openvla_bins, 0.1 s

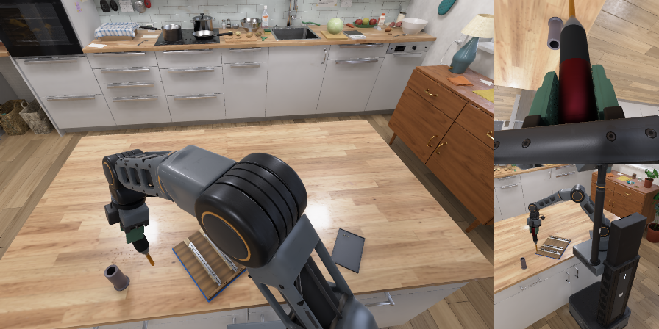R -285 162 595, -21 82 54, 62 53 -57, 35. Base. Camera 829, 0 -73 -68

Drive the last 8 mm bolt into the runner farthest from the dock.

144 130 132 129 127 127 67 128 128 128
